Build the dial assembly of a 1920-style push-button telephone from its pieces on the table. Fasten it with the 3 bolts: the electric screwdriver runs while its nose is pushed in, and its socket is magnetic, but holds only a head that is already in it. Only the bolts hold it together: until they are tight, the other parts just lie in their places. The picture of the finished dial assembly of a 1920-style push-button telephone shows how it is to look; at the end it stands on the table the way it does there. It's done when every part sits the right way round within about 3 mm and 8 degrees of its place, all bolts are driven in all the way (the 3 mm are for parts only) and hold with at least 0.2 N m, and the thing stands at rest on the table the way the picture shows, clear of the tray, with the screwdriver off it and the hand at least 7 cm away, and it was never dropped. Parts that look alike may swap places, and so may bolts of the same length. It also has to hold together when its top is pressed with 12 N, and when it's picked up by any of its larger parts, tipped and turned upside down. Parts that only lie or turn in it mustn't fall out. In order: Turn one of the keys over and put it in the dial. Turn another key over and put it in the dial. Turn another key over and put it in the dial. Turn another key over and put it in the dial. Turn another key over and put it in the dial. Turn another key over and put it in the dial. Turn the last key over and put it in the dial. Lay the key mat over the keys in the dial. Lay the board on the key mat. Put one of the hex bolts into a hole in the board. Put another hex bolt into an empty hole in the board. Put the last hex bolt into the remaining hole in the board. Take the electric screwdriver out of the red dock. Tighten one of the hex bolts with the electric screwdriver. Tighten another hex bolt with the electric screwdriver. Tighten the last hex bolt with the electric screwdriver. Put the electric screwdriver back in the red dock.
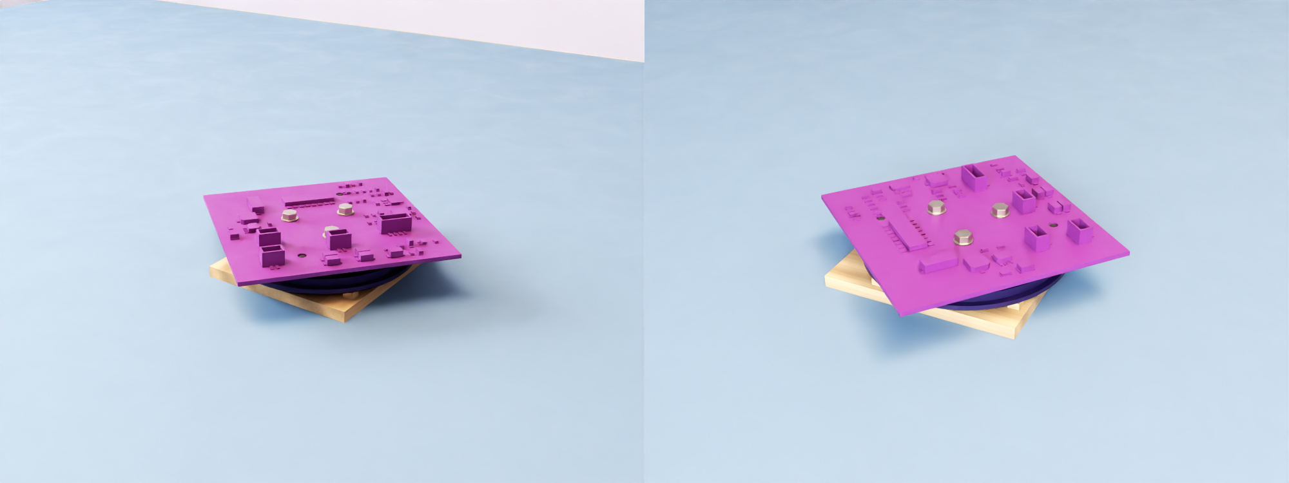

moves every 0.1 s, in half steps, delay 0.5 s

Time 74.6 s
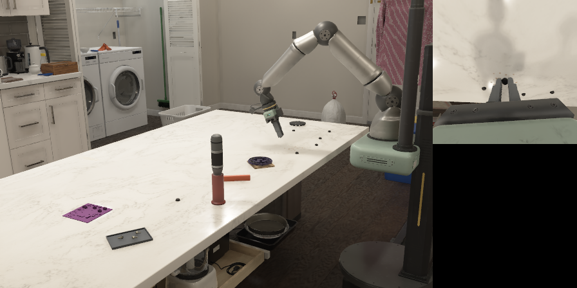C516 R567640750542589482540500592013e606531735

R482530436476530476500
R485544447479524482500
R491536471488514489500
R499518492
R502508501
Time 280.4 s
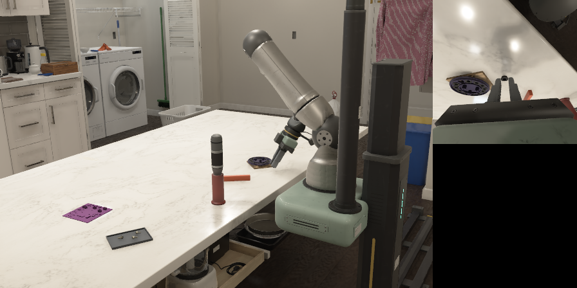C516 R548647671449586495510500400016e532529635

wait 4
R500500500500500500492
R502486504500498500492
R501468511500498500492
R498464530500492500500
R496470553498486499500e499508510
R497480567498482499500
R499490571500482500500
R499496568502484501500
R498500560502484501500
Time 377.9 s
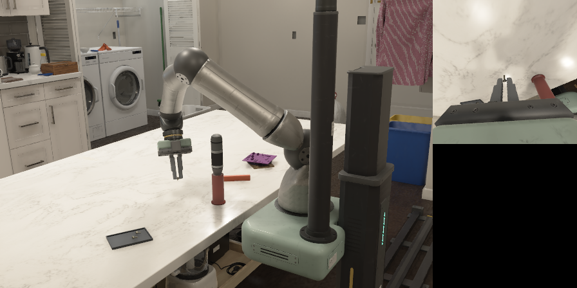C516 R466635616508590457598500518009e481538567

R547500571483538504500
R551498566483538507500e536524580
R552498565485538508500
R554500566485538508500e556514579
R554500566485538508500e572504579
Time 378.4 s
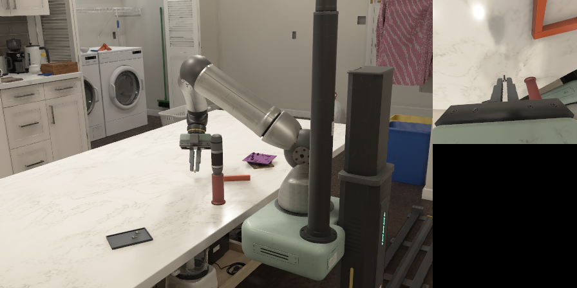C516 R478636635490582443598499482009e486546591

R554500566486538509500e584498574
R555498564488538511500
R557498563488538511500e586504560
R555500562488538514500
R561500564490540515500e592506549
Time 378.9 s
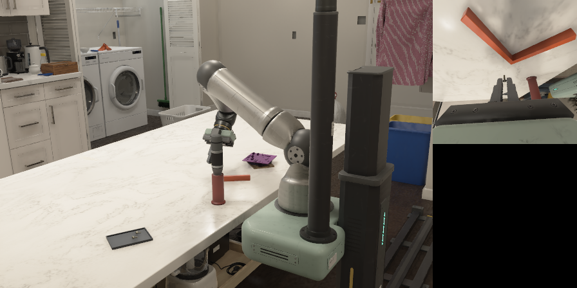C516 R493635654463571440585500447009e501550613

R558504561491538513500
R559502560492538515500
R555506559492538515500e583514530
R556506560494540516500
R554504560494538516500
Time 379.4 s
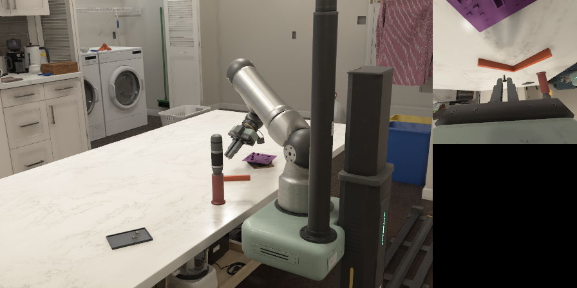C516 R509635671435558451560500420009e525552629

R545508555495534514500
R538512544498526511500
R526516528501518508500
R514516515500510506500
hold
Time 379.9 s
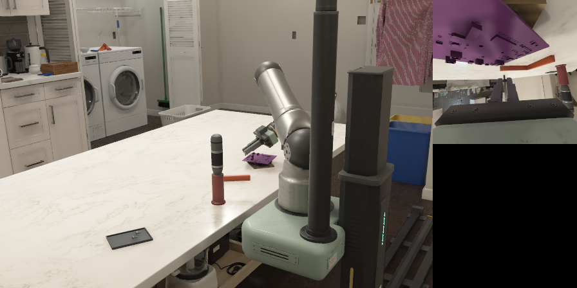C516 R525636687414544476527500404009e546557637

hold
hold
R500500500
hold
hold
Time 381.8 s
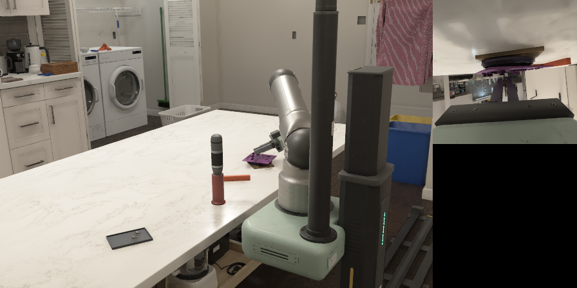C516 R533640696407536491510500400009e554562640

R498502499
R498504499
hold
R500502500
R500502500
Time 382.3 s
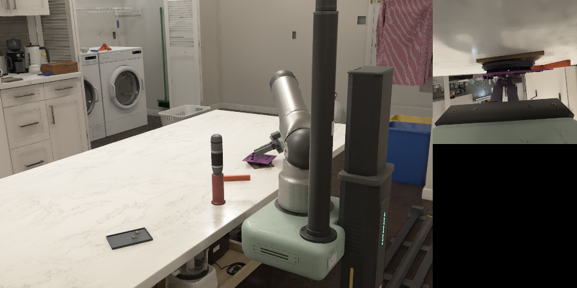C516 R533641696407536491510500400009e554563640

hold
R500502500
R500502500
hold
hold
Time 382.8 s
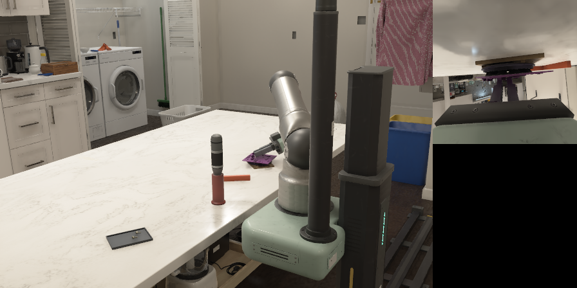C516 R533642696407536491510500400009e554564640

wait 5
R500500500498500499507
hold
hold
hold
hold
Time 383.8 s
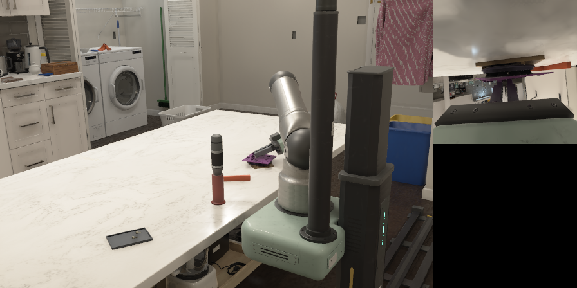C516 R533643696407536491510500400009e554564640

hold
hold
hold
hold
hold
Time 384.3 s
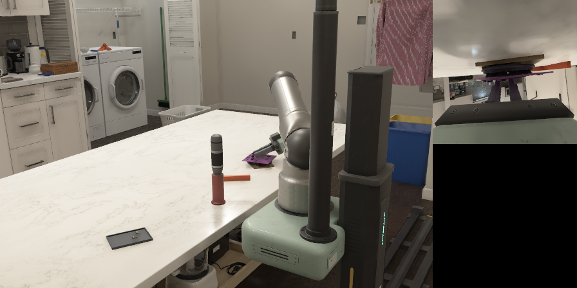C516 R533643696407537491510499400016e554564640

hold
hold
hold
hold
hold
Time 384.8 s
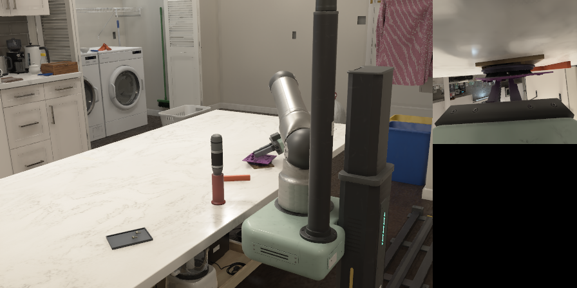C516 R533643696407537491510499400016e554564640

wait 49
R500498500
R500488500
R494478495501500498500
R470474476502496491500
R445476460502494486500
R430484449502494483500e430440462
R428492445503492481500
R426496445504492480500
R427496444503492481500
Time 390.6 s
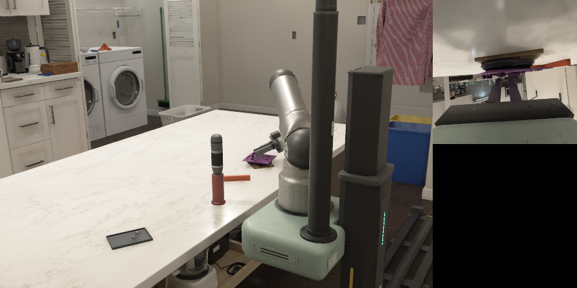C516 R532639695408538491510500400016e551558638

R424498444503492481500
R426500445504492480500e438462446
R424502447504492480500
R424504447503494481505
R427502444505494483500
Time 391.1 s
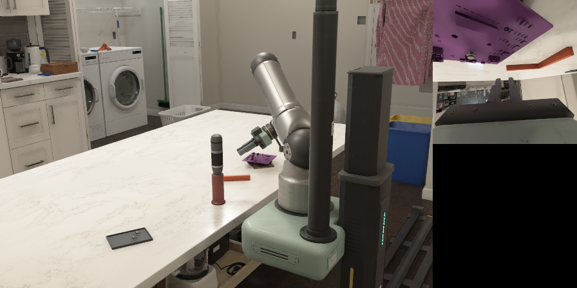C516 R512636681416553486516500401016e532543626

R431498439506492481500
R436498436504492480497
R437498432506492481500e459472432
R439498427506492481500
R440498426506494481500
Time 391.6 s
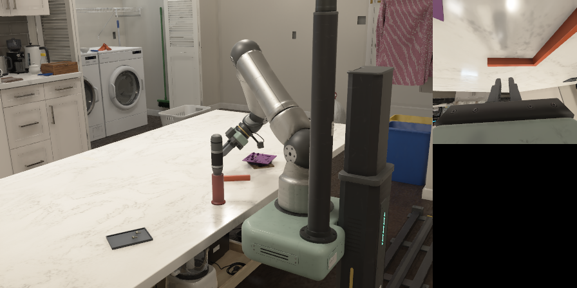C516 R490637666428568483523500403021e517533611

R446500426506494481500
R448500423505492483500
R452502418506492484500
R456502416507494483500
R459500416507494483500e485486426
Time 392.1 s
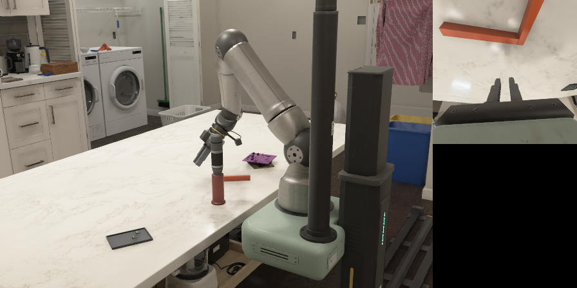C516 R472636647444581482530500405018e507524592

R462498416507492483500
R466500414507492483500
R470502413507494483500
R474502411506494484500
R479500409508494485500
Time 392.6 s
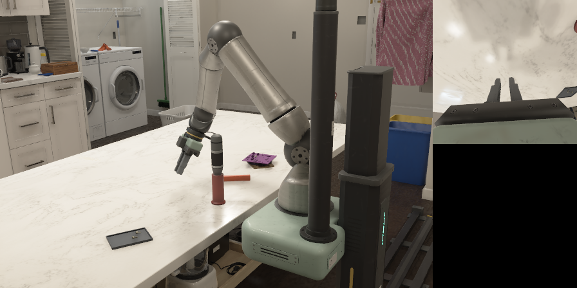C516 R458636625459590484536500407018e502519573

R481498409508494485500
R483498408508492485504
R481500409508492485500e497506425
R483500408508494485500
R483502408509494484500
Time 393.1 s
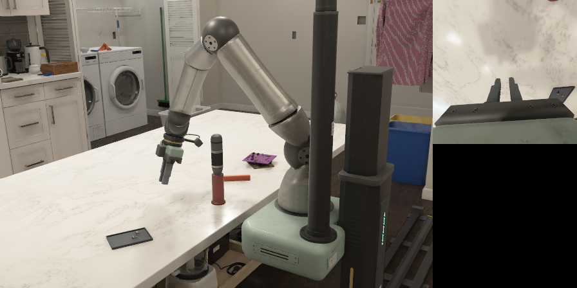C516 R449637601475596488542499409018e501517554

R484504409509494484500
R484506409508494485500
R483508410508494485500
R483510410509494487503
R486512410509494487500
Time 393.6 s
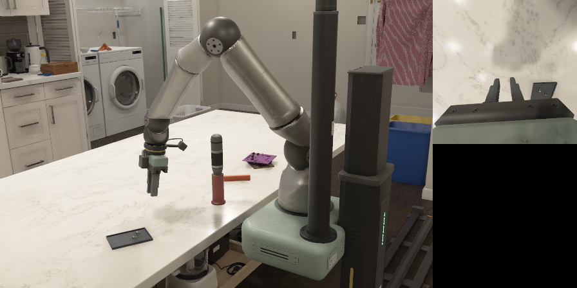C516 R443636575490599494548500412022e500518534

R488514417508494488495
R487520433506496490500
R491526455504498493500
R496526478
R499516492500498500500
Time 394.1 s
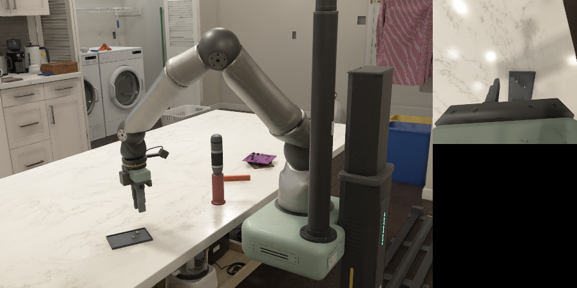C516 R438638550504600503553500415025e499525516

hold
hold
hold
hold
hold
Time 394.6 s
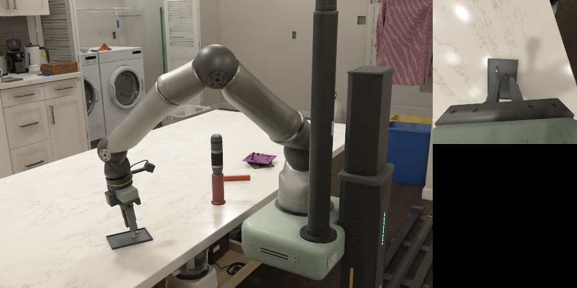C516 R436644537512599507555500416020e497532508

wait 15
R498504499500502500500
R498514499500506500500
R498522499500510500500
R500522500500508500500
R500518500500504500500
R500514500500502500500
R499512502500502500500
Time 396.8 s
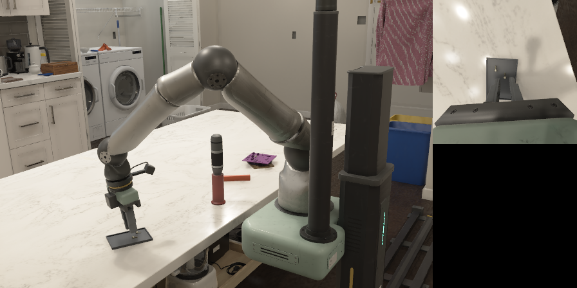C516 R436645537511599507554500416020e496533508

R499510502
R500508500
hold
R501506498
hold
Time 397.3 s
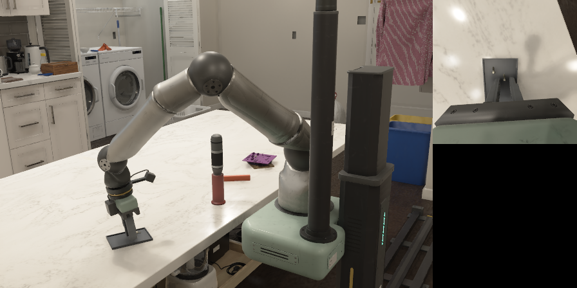C516 R435650536512599506550500413020e494536508

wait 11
R501504498
R501502498500500500497
hold
hold
R500502500500500500497
hold
R500502500500500500497
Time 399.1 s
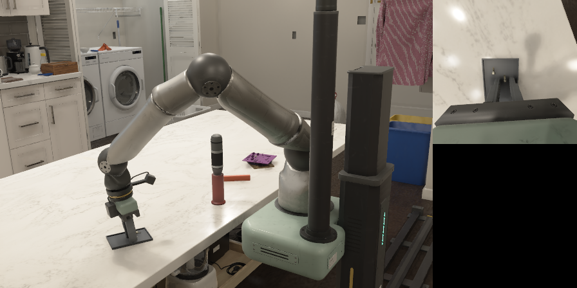C516 R435651537511599506550500413020e493536508

hold
R500502500500500500497
hold
hold
hold
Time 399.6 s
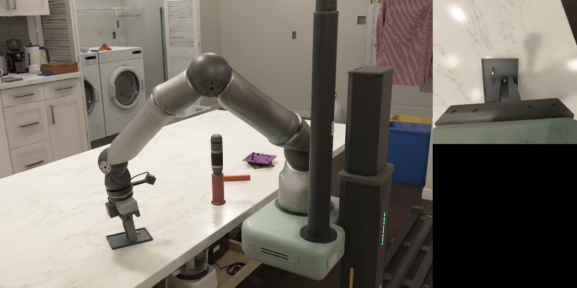C516 R435651537511599506550500413011e493536508

R500500500
R500494500
R500486500
R500480497
R500486500
R500494500
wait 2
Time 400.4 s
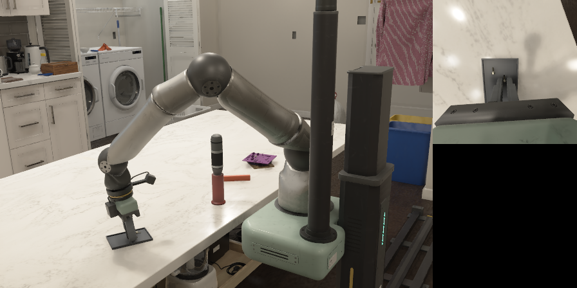C516 R435650537511599506550500413009e494535508

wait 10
R500496503e502504494
R502478507
R505460515499498502500
R510456543496496507500
R516462573492494512500
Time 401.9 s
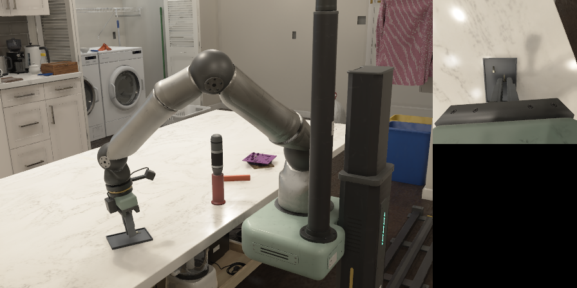C516 R435648536511599506550500413009e495534508

R518472588490492515500
R520482592490492515500
R521490591490492515500
R519494591490492515500
R516496591490492515500
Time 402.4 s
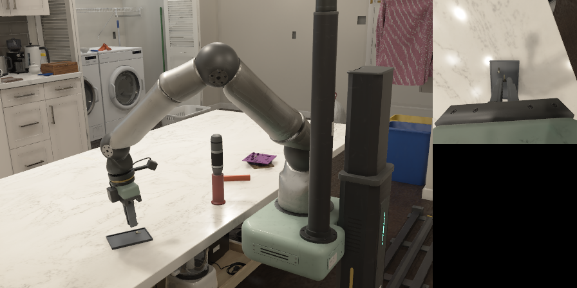C516 R437640543507600504552500414009e500526514

R517498592490490515500
R520500595488490514500
R519500597488492514500
R519500597488494514500
R522500594488494514500e492508573
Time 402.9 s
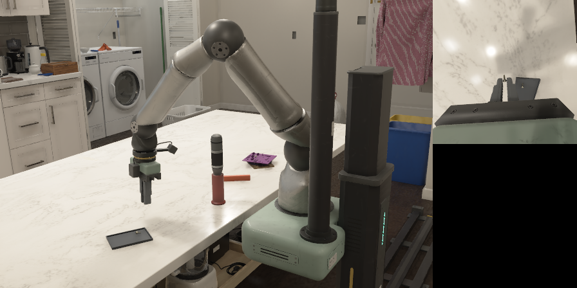C516 R443636569492600494558499419009e502517536

R527502590487494515500
R533502587487496515500
R538500587487498515500
R541500587487500515500
R545498585487502515500
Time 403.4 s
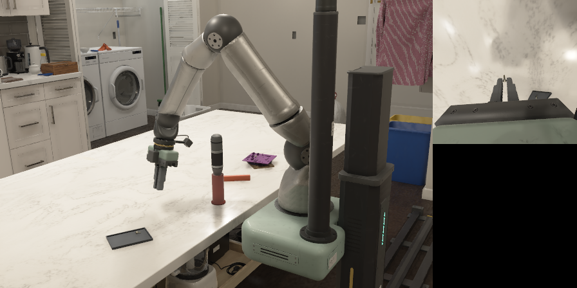C516 R449636595480596482564499423009e502516558

R547496583487502515500e505524571
R549498580487502515500
R553500576488504514500
R557500574487508515500
R560500571487508515500
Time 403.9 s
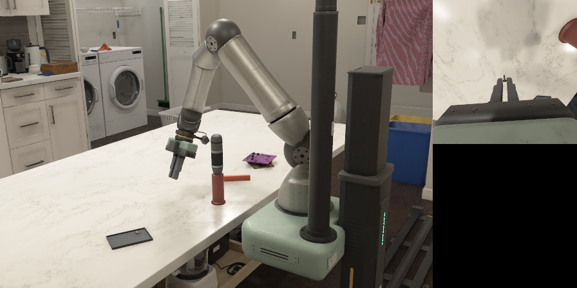C516 R460636620466589470566500425009e504520580

R563502571487510515500
R564500570488512514500
R567500567490512515500
R569500564490512515500e539536561
R572500561490514515500
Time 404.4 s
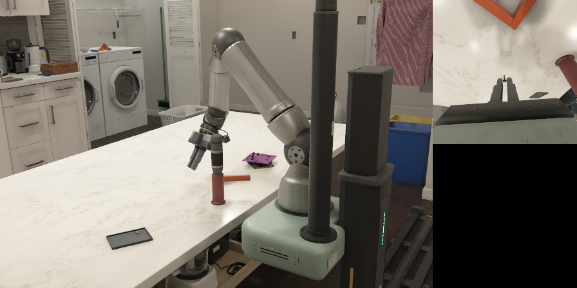C516 R476635641452579461563500422009e509528600

R572500558491516516500
R576502556491516516500
R576504556491516516500
R576504553491516516500
R579504553493516517500e558546546
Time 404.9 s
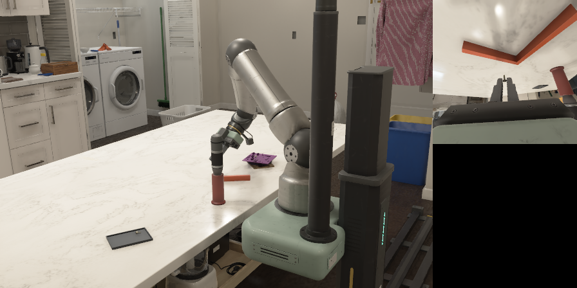C516 R495635659437567460554499416009e521537618

R579504556493516517500
R577504555493514517500
R570506551494514516500e581542532
R558510546495514514500e581538523
R542514531496510510500e565532514
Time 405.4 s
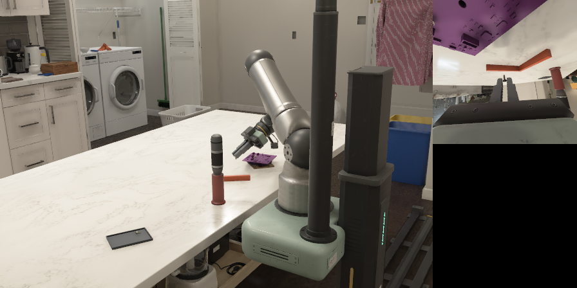C516 R516636674422553466540500408009e538549631

R524516518498506506500e546522508
R511508509
hold
hold
hold
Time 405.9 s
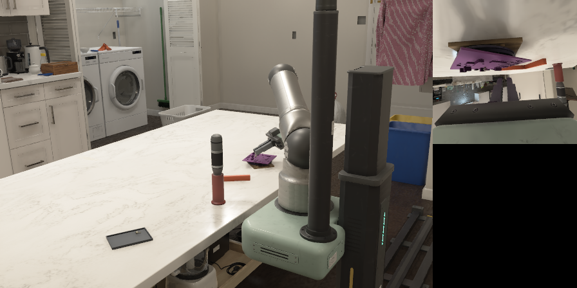C516 R536638687411538474528500404009e558561639

hold
hold
hold
hold
hold
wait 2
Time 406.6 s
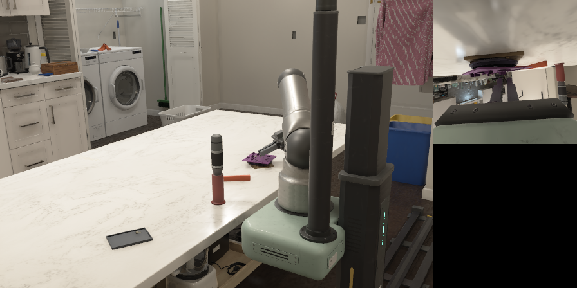C516 R538639689410537475526500404009e561562639

hold
R500502500
R500504500
R502506501
R502506501
R501506498
R501506498
R500504500
R497504500
hold
R497502500
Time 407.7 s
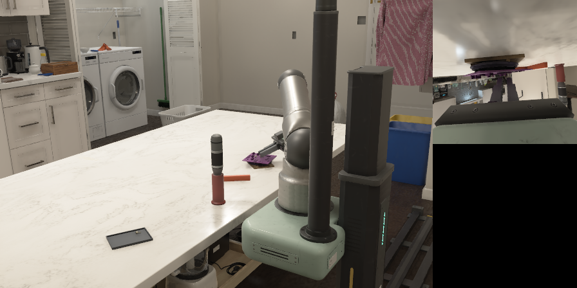C516 R538641689410537475526500404009e561563640

hold
R498502499
hold
R500502500
R500504500
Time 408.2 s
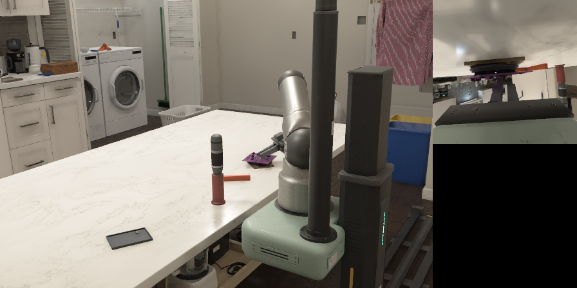C516 R538642689410537475526500404009e561563640

R500504500
hold
hold
hold
hold
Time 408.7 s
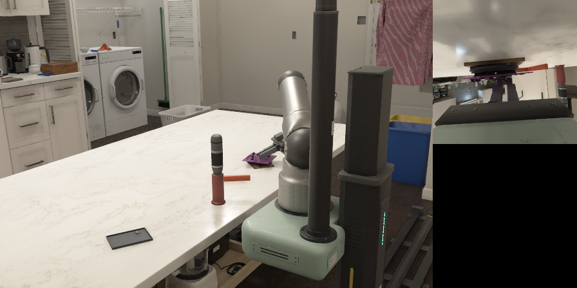C516 R538642689410537475526500404009e561564640

hold
hold
hold
R500500500500500500507
hold
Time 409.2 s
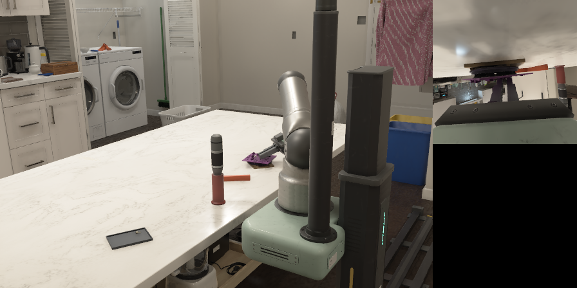C516 R538642689410537475526500404009e561564640

hold
hold
hold
hold
hold
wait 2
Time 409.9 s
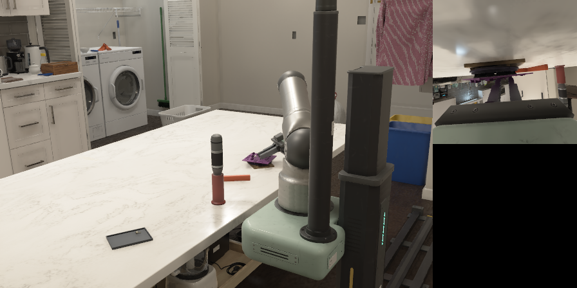C516 R538642689410537475526500404016e561564640

hold
hold
hold
hold
hold
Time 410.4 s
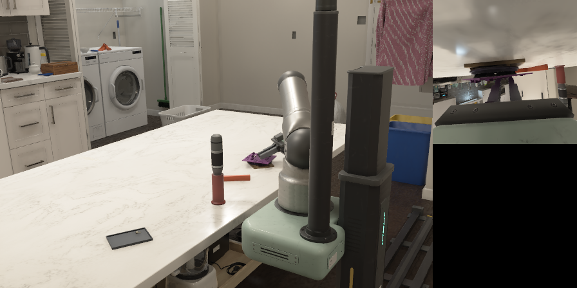C516 R538642689410537475526500404016e561564640

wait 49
R500496500
R500486500
R488476492501500498500
R459474474504498490500
R435476459506496484500
R425486452506496481500
R425494452506496481500
R425496452506496481500
R425498452506496481500
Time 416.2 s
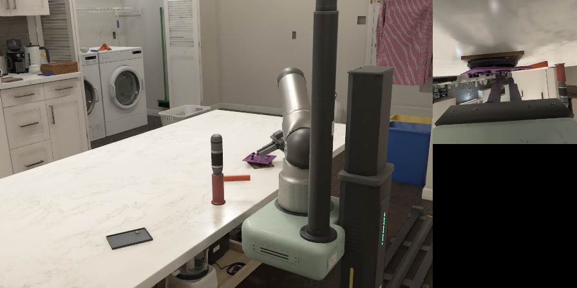C516 R533638687412540475527500404016e557557638

R423500451506494481500
R420500448506494481500
R421498447506496481500
R421498447507496480500e442462441
R423500445507496480500
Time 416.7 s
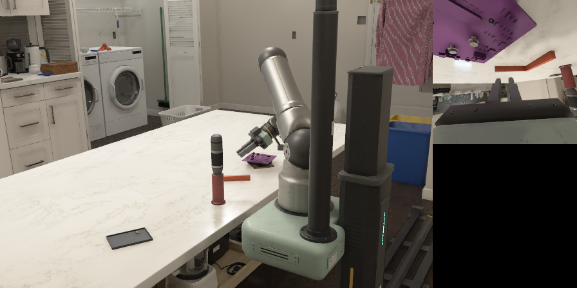C516 R512636674421556475530500405016e540540627

R425500442507496483500
R432500438507496483500
R436502433509496481500
R439500430509496481500
R440498429509496481500
